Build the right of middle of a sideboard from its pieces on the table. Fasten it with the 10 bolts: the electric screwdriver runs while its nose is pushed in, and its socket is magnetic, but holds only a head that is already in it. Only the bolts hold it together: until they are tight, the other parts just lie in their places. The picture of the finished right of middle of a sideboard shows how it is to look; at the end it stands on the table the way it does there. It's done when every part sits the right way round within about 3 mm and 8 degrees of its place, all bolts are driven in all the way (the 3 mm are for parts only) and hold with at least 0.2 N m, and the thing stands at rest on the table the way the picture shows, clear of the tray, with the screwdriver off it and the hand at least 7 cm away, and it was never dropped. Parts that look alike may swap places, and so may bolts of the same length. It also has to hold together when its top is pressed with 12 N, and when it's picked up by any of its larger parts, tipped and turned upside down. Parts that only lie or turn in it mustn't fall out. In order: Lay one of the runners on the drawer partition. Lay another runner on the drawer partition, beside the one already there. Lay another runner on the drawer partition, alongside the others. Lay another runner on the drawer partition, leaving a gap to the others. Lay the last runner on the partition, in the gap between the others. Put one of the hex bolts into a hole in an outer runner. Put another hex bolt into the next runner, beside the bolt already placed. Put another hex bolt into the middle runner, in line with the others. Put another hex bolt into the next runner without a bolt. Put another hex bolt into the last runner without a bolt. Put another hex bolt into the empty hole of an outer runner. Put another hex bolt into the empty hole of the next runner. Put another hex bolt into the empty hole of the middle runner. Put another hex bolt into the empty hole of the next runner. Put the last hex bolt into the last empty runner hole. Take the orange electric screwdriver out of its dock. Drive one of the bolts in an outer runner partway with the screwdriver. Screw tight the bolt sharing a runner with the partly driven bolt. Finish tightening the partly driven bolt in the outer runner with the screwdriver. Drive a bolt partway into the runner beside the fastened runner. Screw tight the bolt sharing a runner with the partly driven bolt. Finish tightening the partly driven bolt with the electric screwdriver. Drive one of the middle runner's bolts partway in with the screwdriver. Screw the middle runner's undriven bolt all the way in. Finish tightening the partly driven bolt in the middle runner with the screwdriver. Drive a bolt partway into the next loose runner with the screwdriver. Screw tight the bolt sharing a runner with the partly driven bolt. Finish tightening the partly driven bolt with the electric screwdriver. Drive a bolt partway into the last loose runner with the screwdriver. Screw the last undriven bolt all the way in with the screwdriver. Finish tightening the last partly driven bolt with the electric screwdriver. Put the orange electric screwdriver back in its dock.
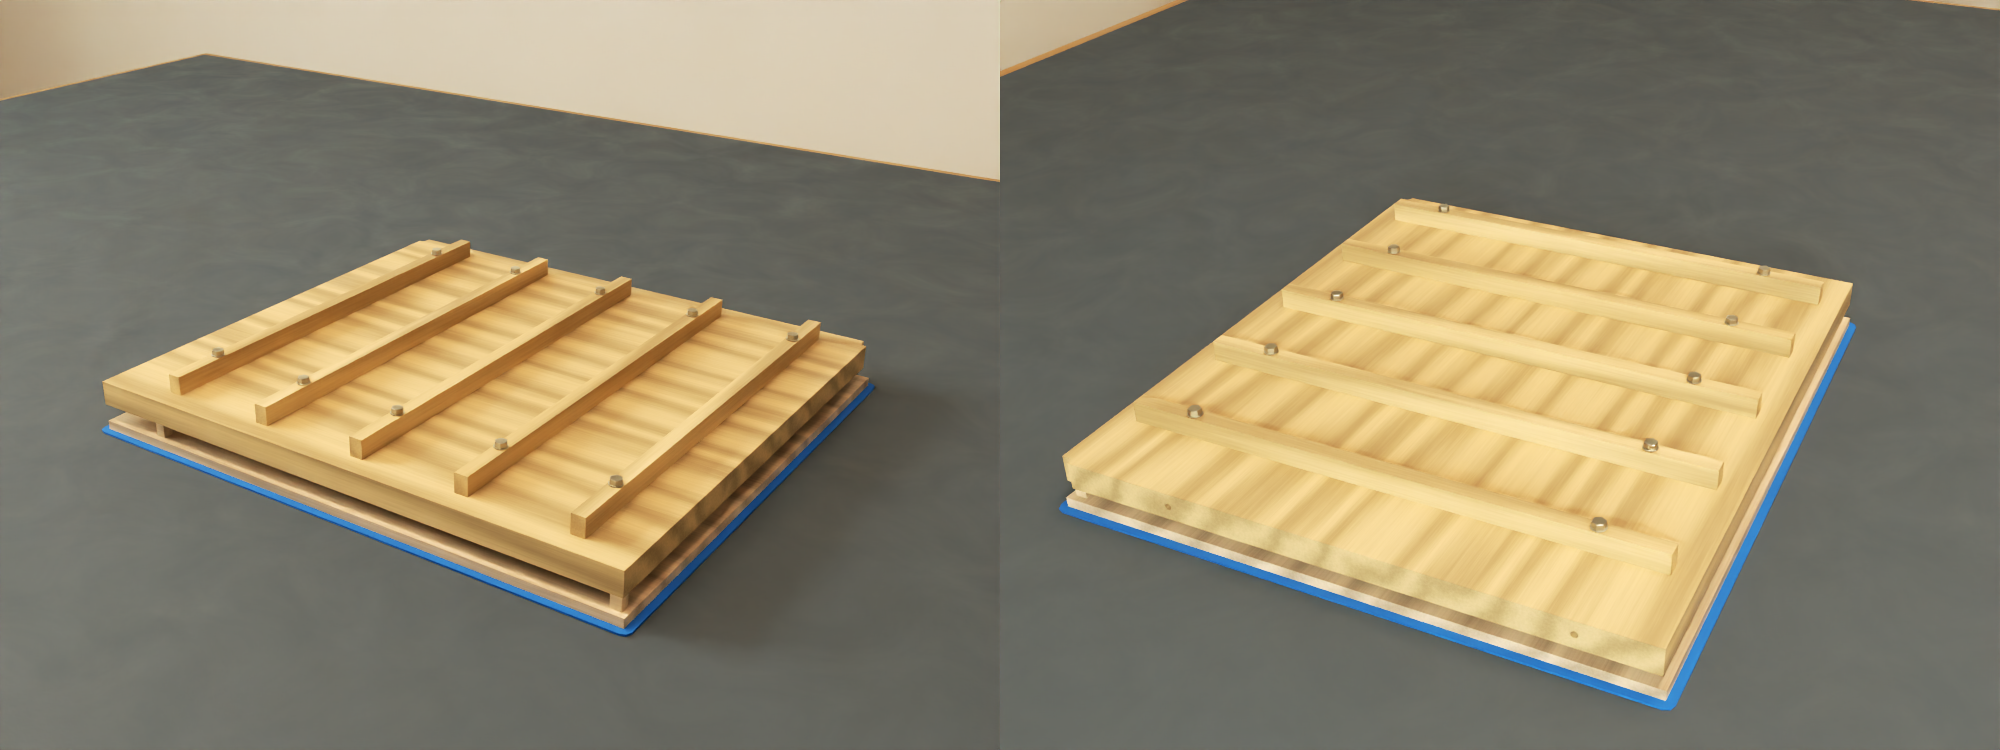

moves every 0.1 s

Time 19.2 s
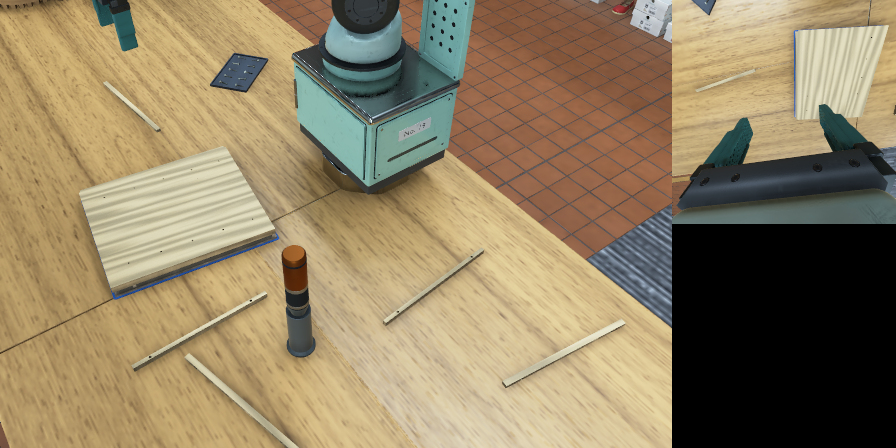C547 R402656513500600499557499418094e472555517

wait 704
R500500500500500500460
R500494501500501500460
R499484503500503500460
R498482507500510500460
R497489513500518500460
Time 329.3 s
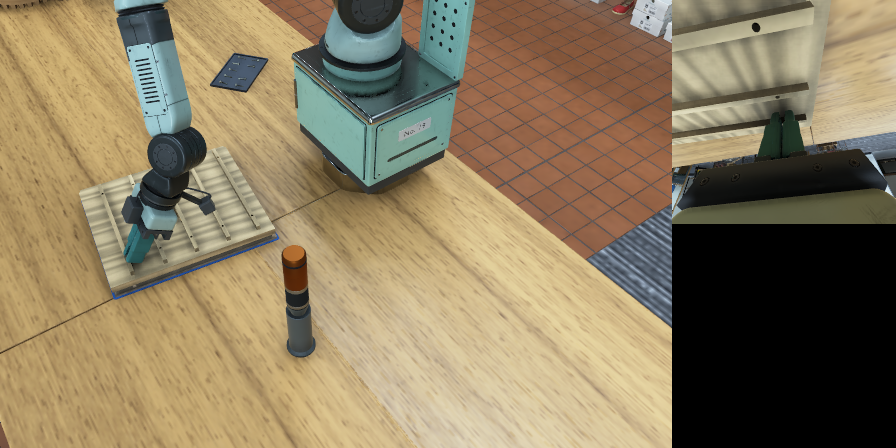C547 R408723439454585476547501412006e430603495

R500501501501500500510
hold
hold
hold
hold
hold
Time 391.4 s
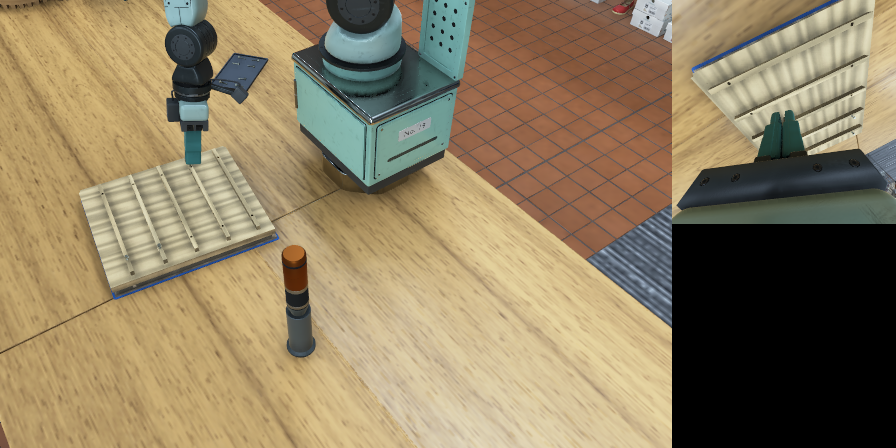C547 R430710487486596475529480406006e444576528

R500502448501494516500
R504503448502494517500
R508505449502494516500
R510507454502494515500
R510507461502495514500
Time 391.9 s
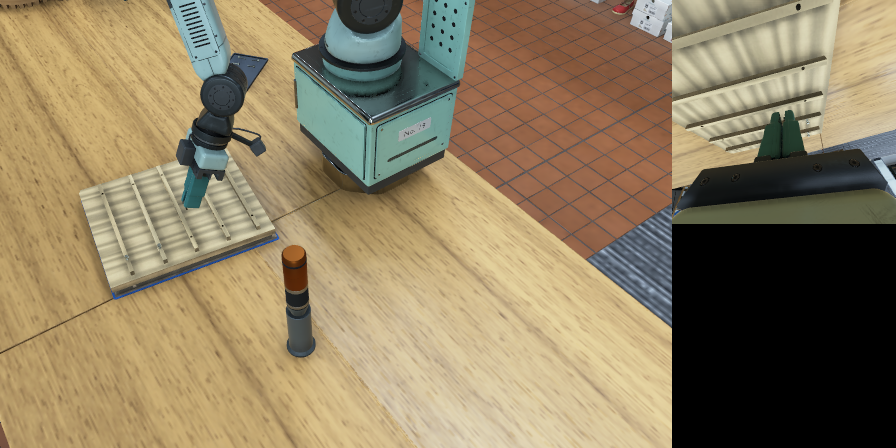C547 R433713460462589476543494410006e441582500

R509506468502496511500
R505508480502498507500
R503510489501499504500
R501508496
R500505499
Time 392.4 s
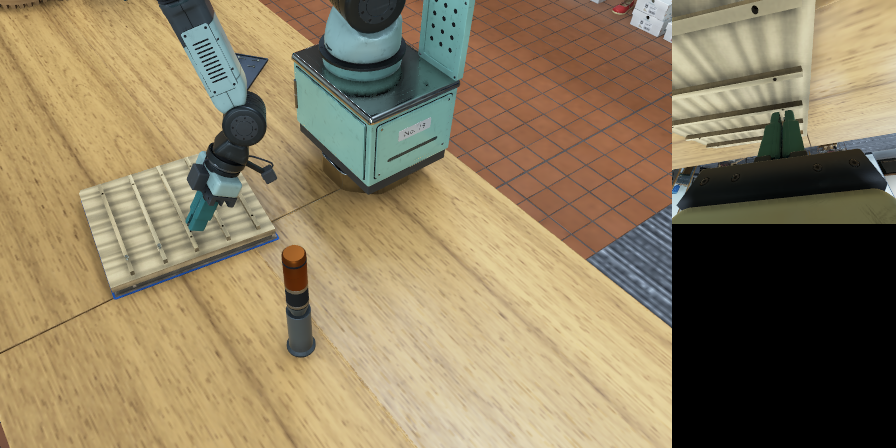C547 R435717453454585476546500411006e441590485

hold
R500501500
hold
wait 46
R499501500
R499504500
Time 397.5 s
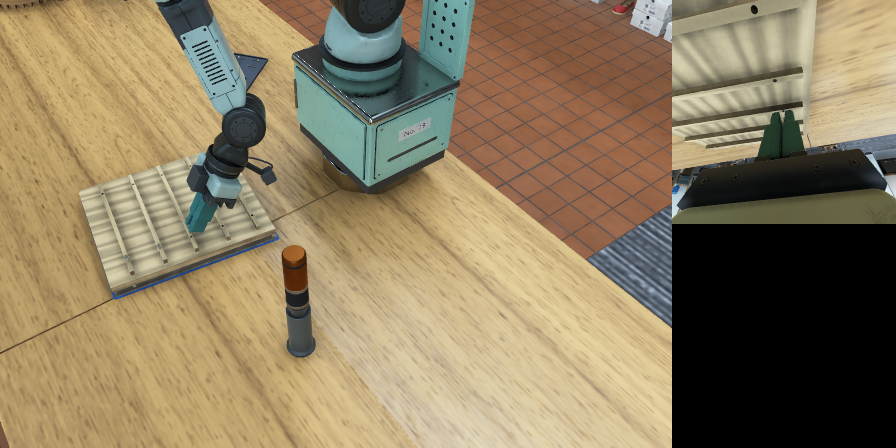C547 R435718452454585476546500411006e440591485

R500506501
R500506501
R500505500
R499504500
R500504500
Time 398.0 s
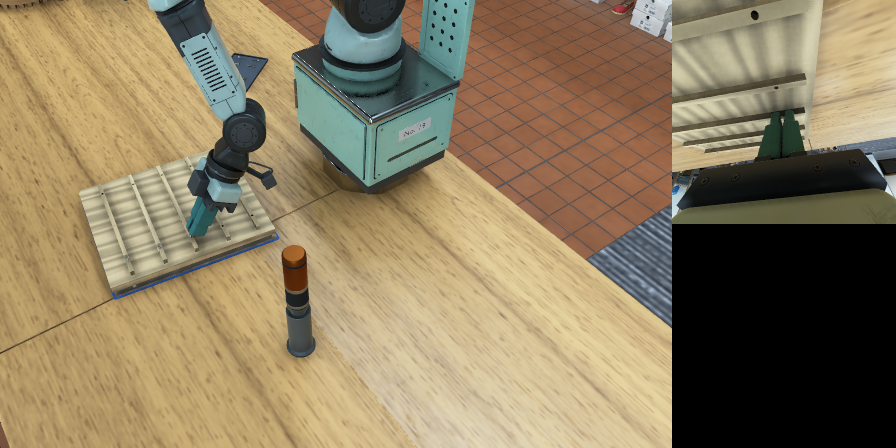C547 R435720453454585476546500411006e439594484

R501505500
R501505500
R500504500
R500503500
hold
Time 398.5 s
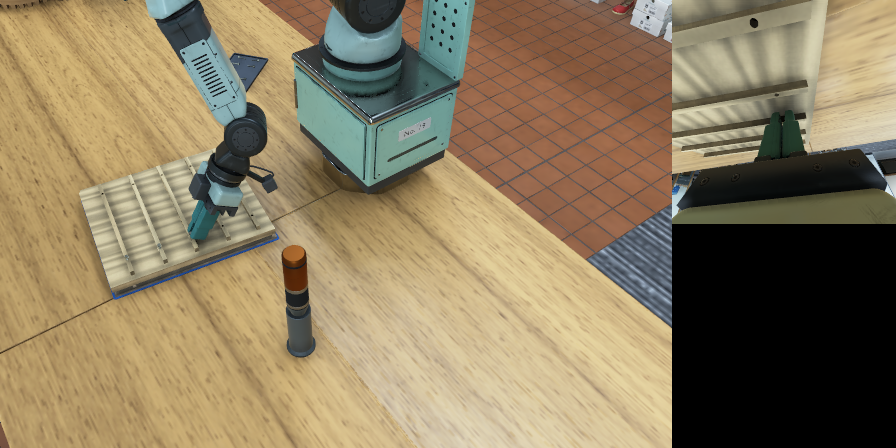C547 R435723453454585476546500411006e438596484

R501502500
hold
hold
hold
hold
hold
hold
hold
hold
hold
R500501500
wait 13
R500501500500500499514
R500501500500500499510
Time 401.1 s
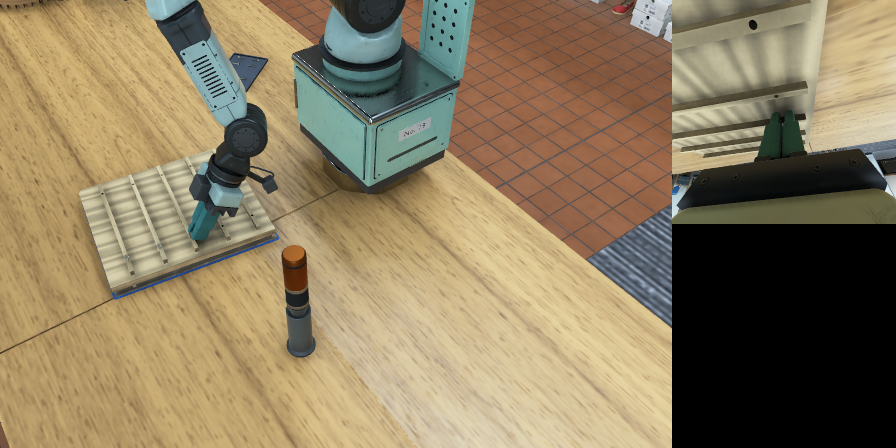C547 R435723453454586476546500411007e438597483

hold
hold
R500500500
hold
hold
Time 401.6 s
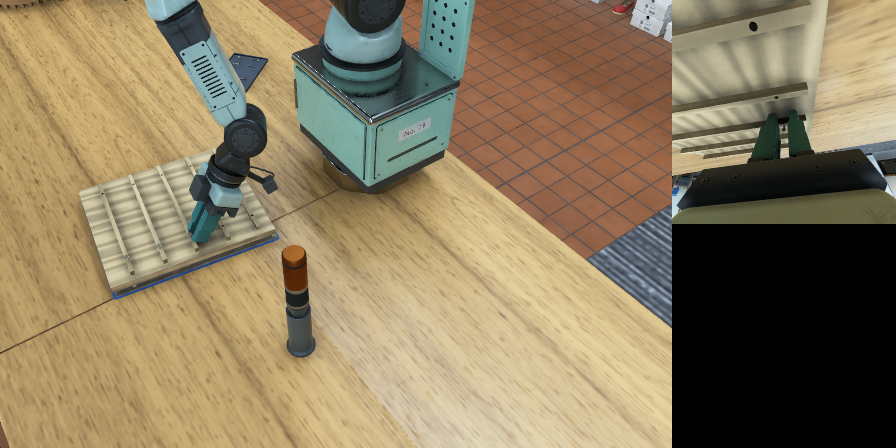C547 R435723453454586476546500411016e437597484

hold
hold
hold
hold
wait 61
R500498501e499500503
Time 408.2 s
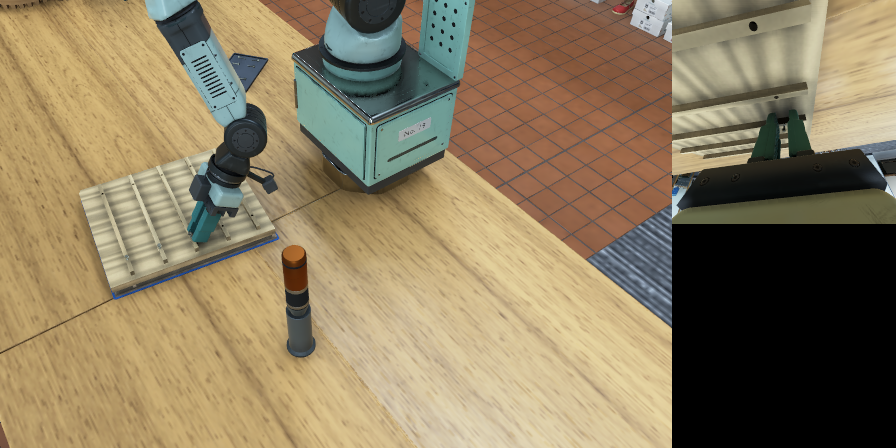C547 R435723453454586476546500411016e437597484

R500491503
R499484508500501497500
R496485521499502492500
R493490536498503487511
R493493545498504484500
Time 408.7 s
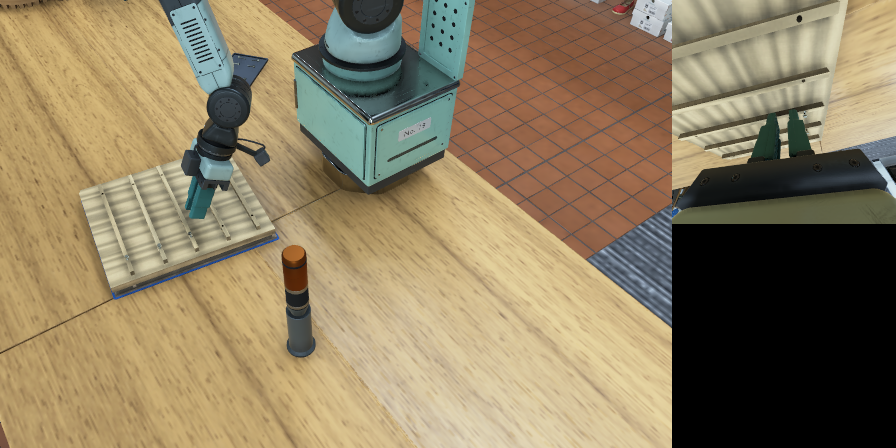C547 R433717464466591476542492410020e438587497

R495492549498505483500
R499493551498505483500
R502494552498505482500
R504497551499505483500
R506498551500505484500
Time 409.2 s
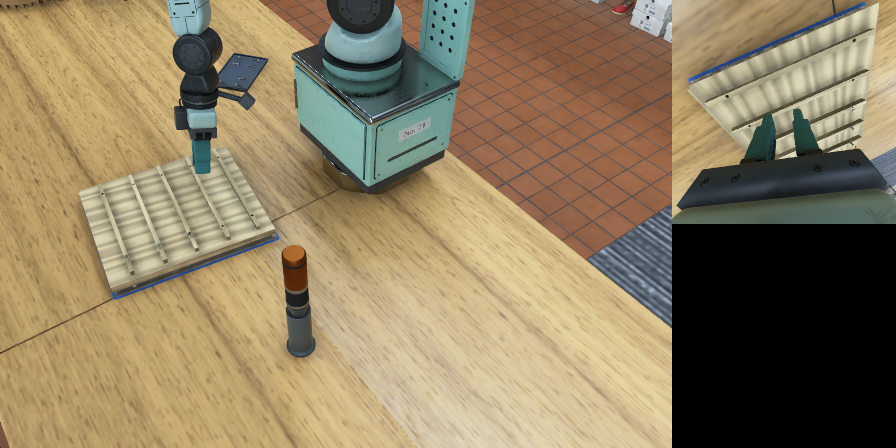C547 R434714492493597475528478407027e441579527

R507499551500505484500
R507499551500505483500
R507500551500505483500
R507500553501505483500e502503515
R507501551502504483500
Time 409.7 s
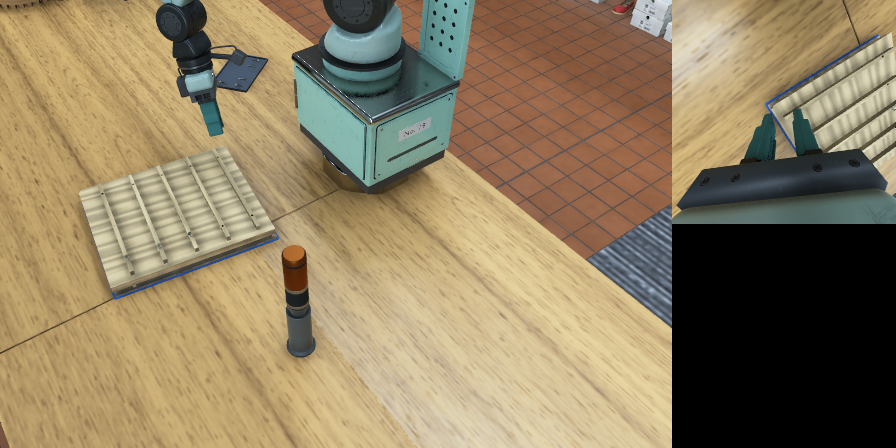C547 R438713520521594474512471405027e445579542

R506502551502504483500
R504504552502505483500
R502505551503505483500
R502505553503504482500
R502505552503504483500
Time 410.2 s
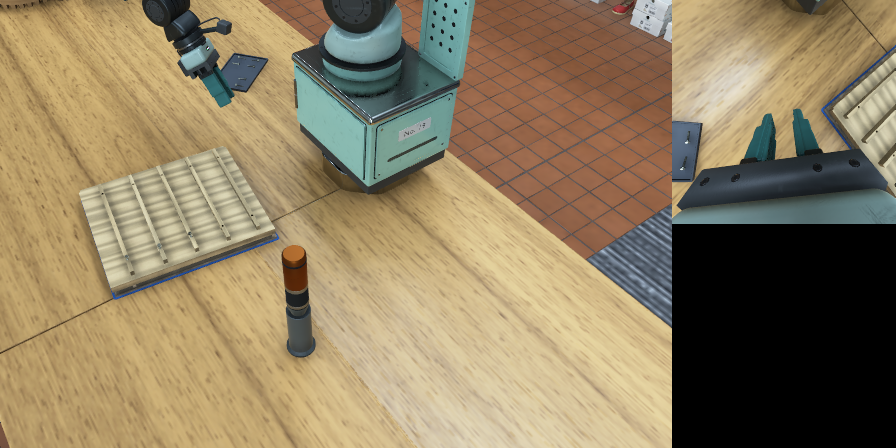C547 R440715548547584474494474404027e440588549

R502507552504504483500
R501508552504503483500
R501509550504503484500
R501509547504503485500
R501508542504502486500
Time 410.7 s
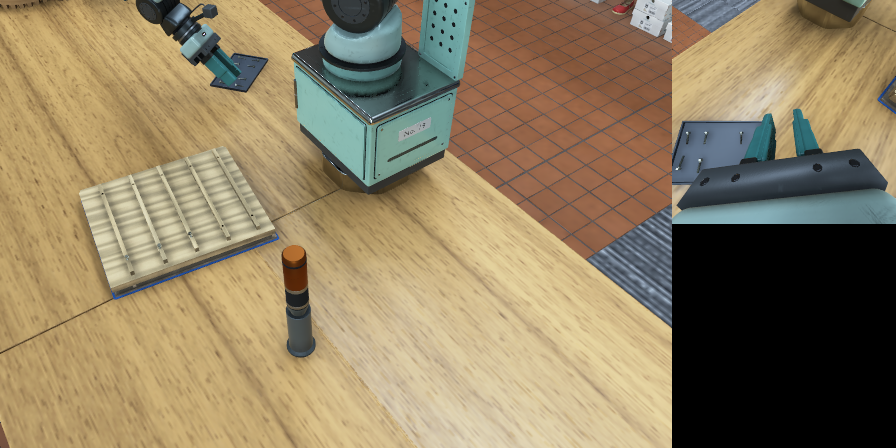C547 R441719575569568475482484403027e434609557

R501507534503502489500
R501508523502501492500
R501508514502500495500
R500507505501500498500
R500505502
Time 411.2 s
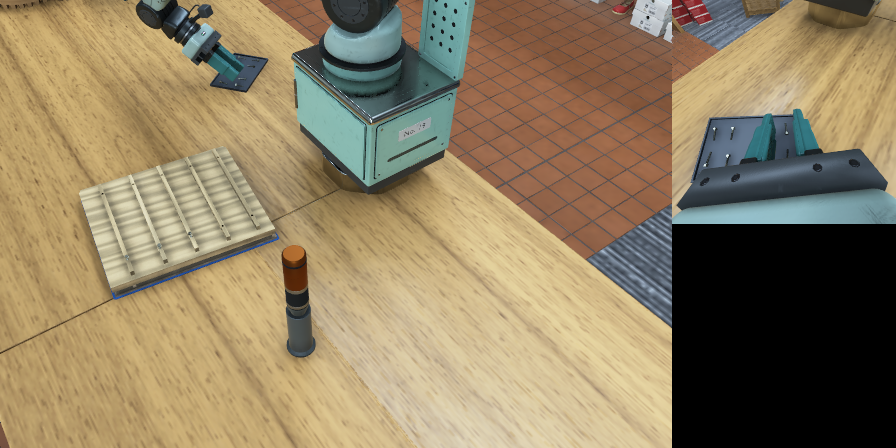C547 R441723584575561476478489403027e432623562

hold
hold
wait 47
R500501500500500500483
R500503499
R500504499
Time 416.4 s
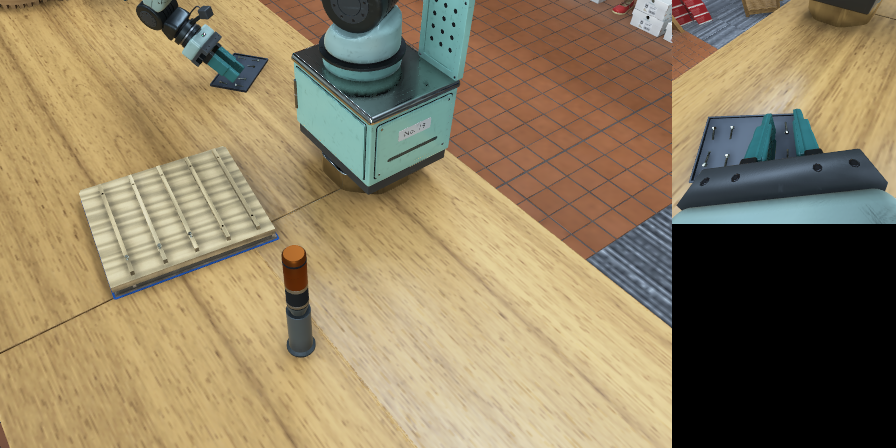C547 R441724584575561476478489403025e432623562

R500505500
R500505500
R499505500
R499504500
R500504500
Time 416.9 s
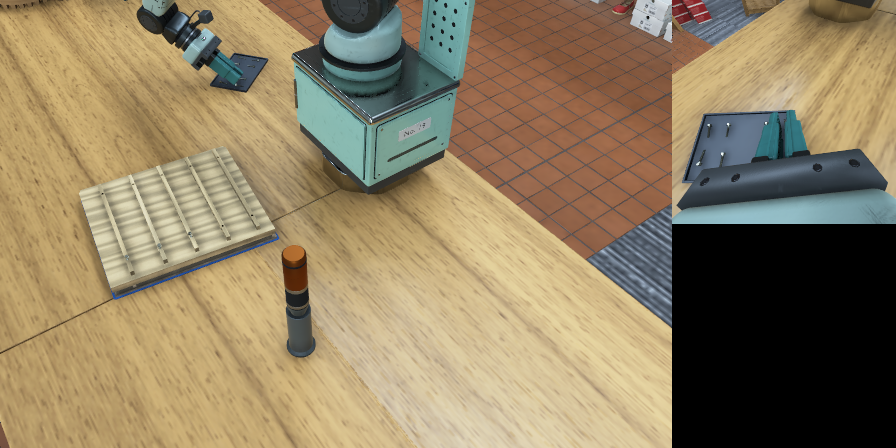C547 R441726584575561476478489403010e432626562

R500504500
R501505499
R501504499
hold
hold
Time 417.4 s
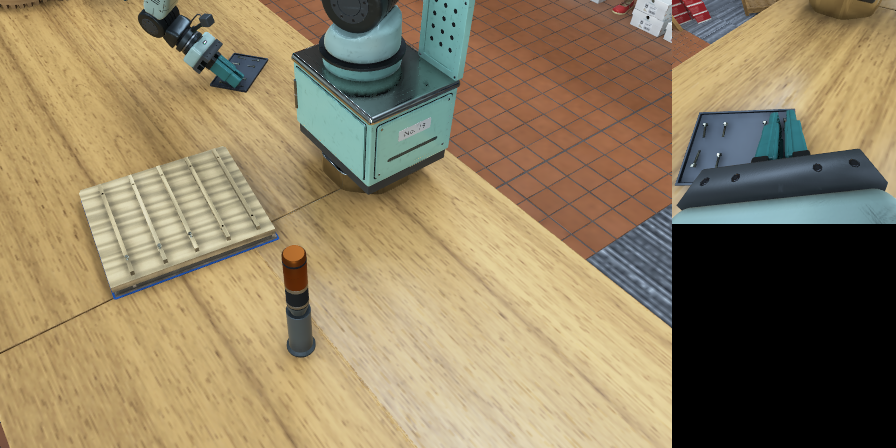C547 R441728583575561476478489403010e432627562

R499500500500500500490
hold
R500500500
hold
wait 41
R500499500
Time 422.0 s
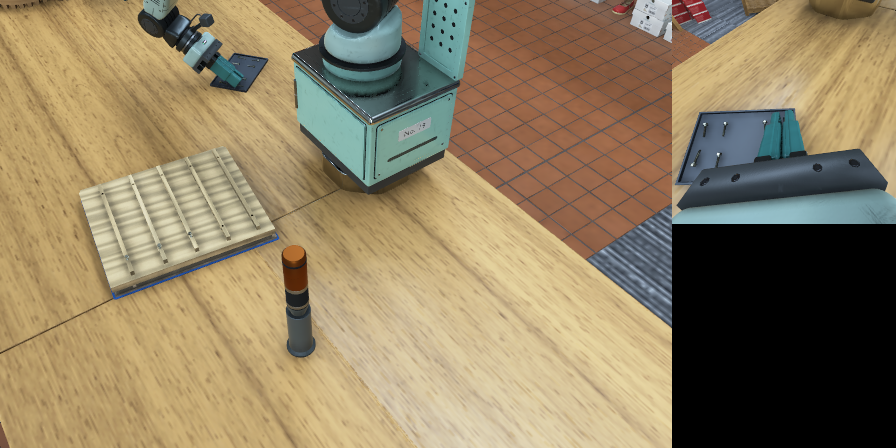C547 R441728583575561476478489403006e432627562

R500492497502501500500
R500484492504502500500
R500482482510506500500
R501484471516510499500
R502485463520513499500
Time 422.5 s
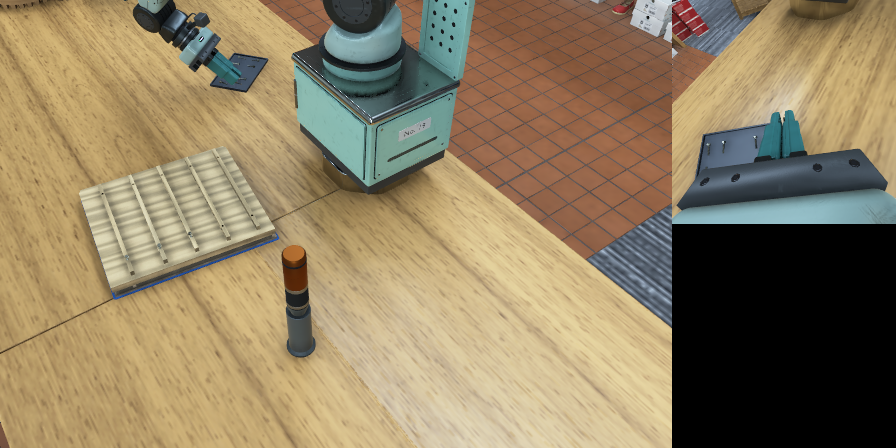C547 R442720574573565480468506406006e430617554

R502486459521514499500
R501486458522515499500
R501486457522515500500
R501488458522516500500
R501490457522516501500
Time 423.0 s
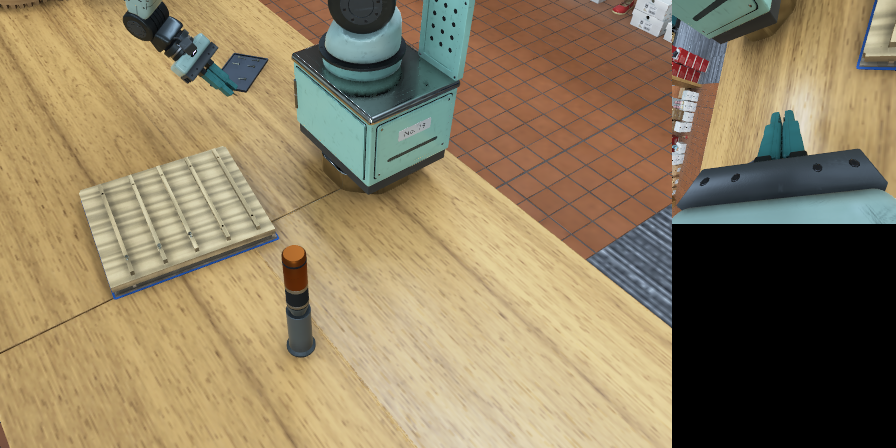C547 R442714551569571488444542429006e428602531

R501492457521516501500
R500492458520516501500
R500493459520517502500
R500494458521517503500
R501495458521517503500
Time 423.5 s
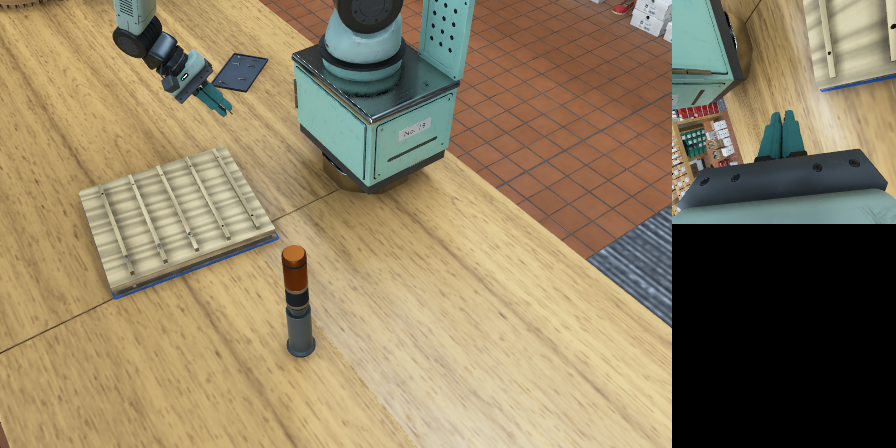C547 R442710528564577497426560470006e432594506

R501496459520517503500
R502498458519518504500
R503499458519518504500
R502499459519518504500
R502499458519518505500
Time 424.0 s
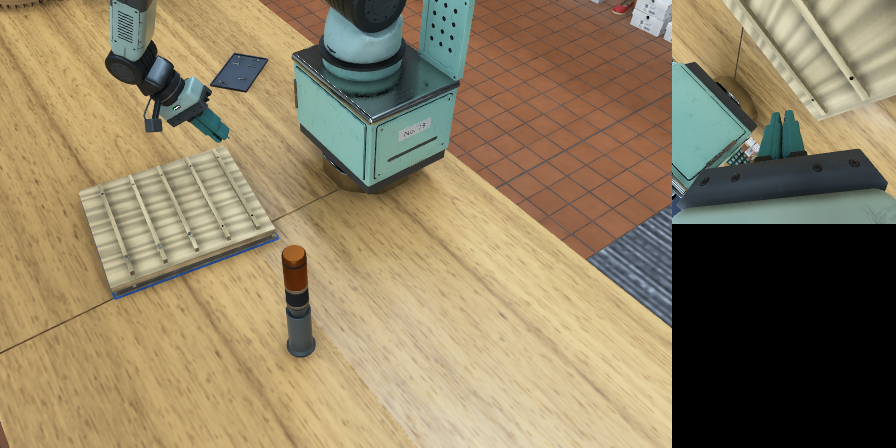C547 R443709505559581505420557519006e442591481

R502499458518519505500
R502500458518519506500
R501502457518519506500
R501503457518519507500
R501505459517519507500
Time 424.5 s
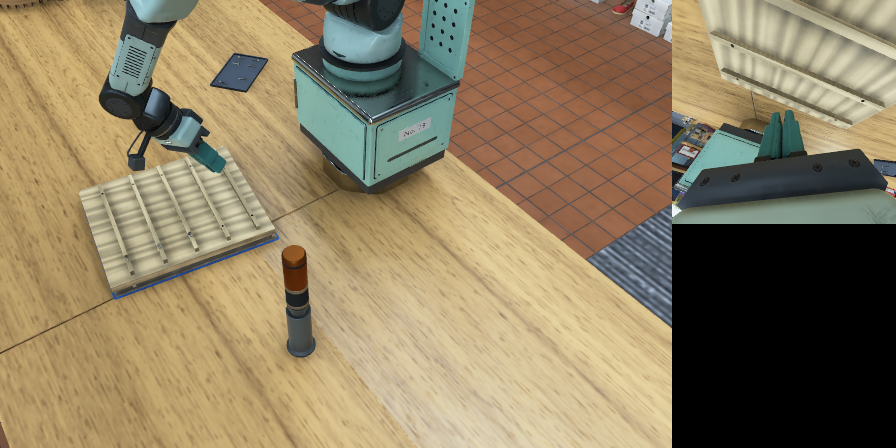C547 R444710482553584514429534562006e456593461

R501506458517519507500
R501507459517519508500
R502507460516519508500
R502506464514517507500
R501505471511513506500
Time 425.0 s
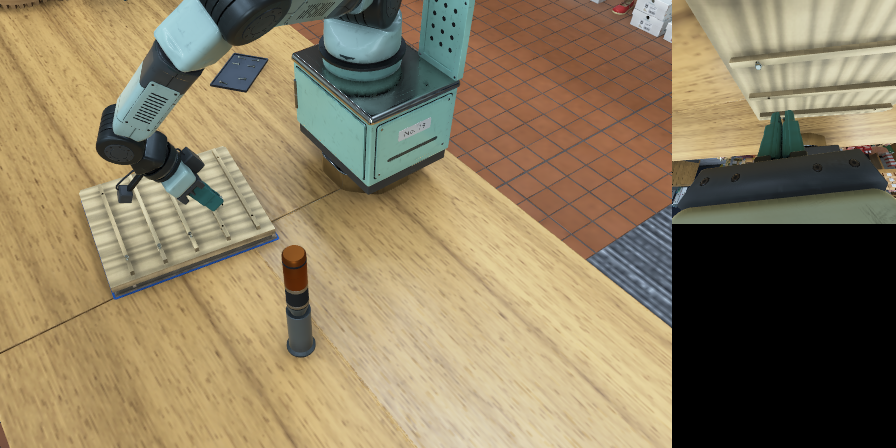C547 R444713462548585522452504587006e470602445

R501509479507509505500
R500512488504505503500
R499510495502503501500
R499506498
hold
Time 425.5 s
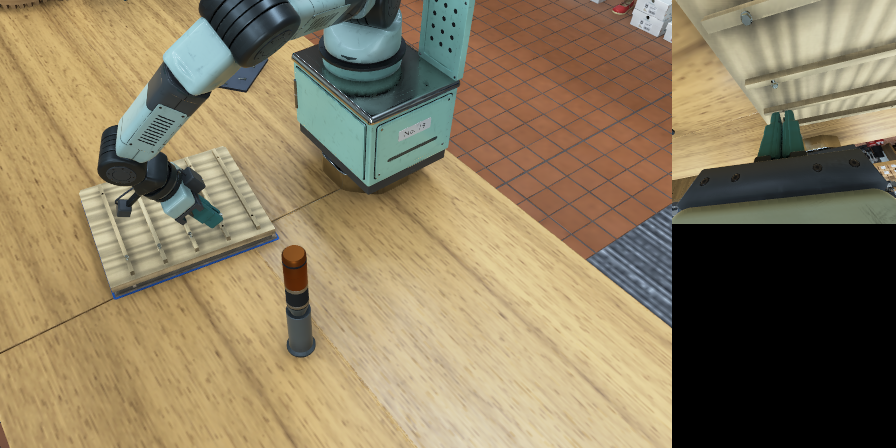C547 R444717457546585524458497591006e473607441

hold
R500500500
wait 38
R500501500
R500502501
R500504501
R500505500
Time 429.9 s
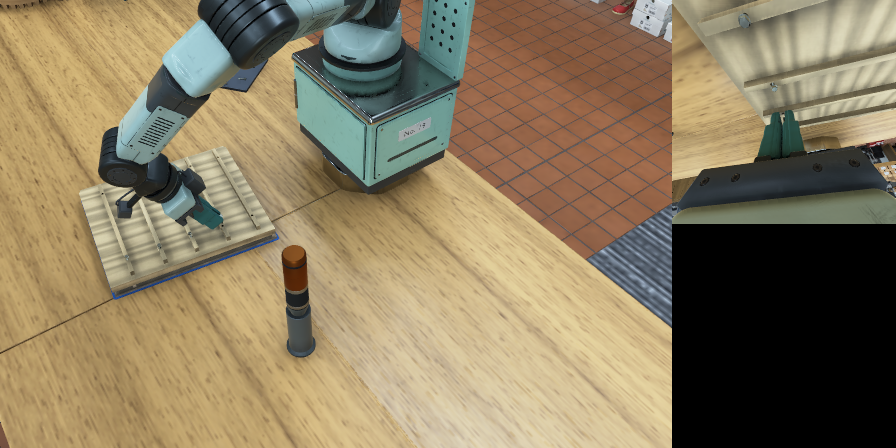C547 R444719457546585524458498591006e472608441

R500506500
R500505500
R500505500
R500504500
R500504500
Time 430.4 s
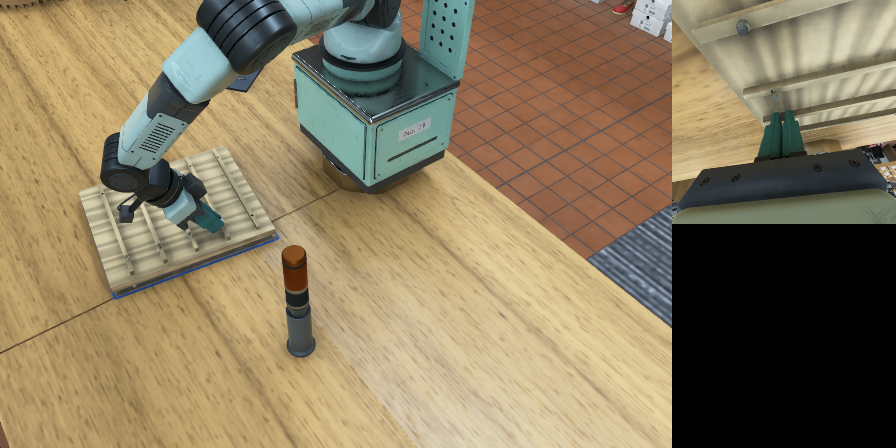C547 R444721457546585524458498591006e472610441

R500504500
R500504500
hold
R500501500
R500501500
R500502500
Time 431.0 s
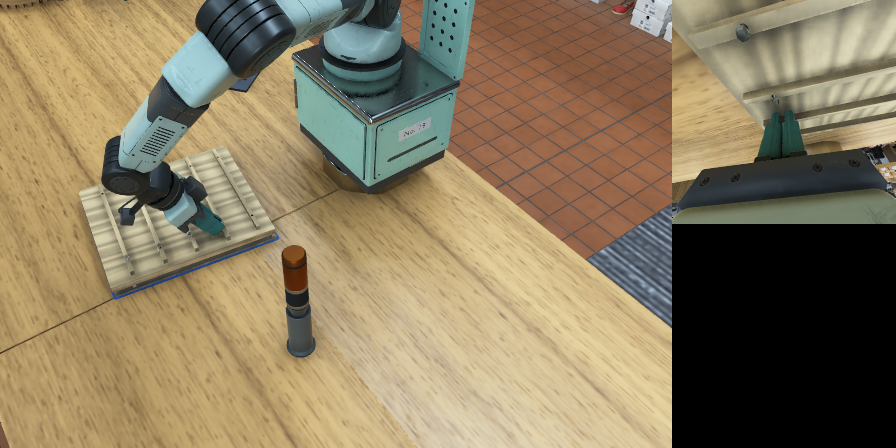C547 R444723457546585524458498591006e471611441

hold
hold
hold
hold
hold
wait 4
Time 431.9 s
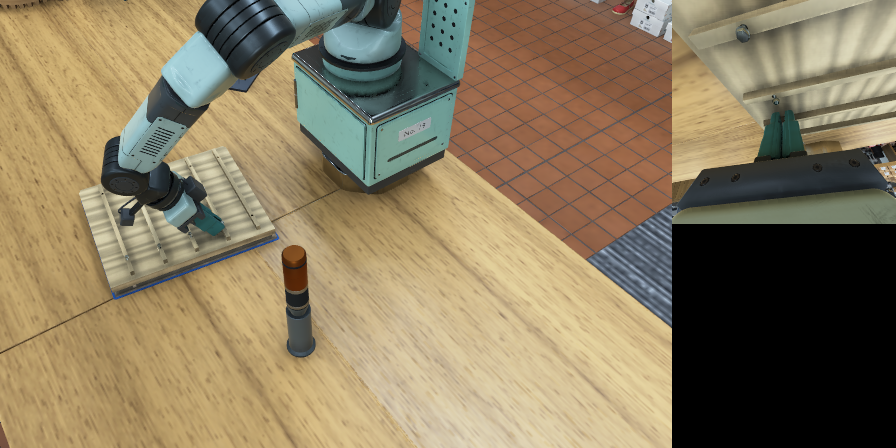C547 R444723457547585524458498591006e471611441

hold
hold
hold
hold
hold
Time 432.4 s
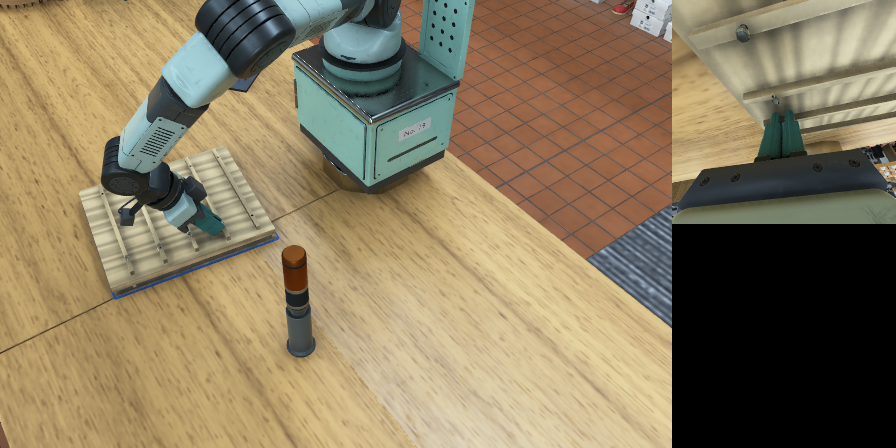C547 R444723457547585524458498591006e471611441

hold
hold
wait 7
R499501500
hold
R499501500
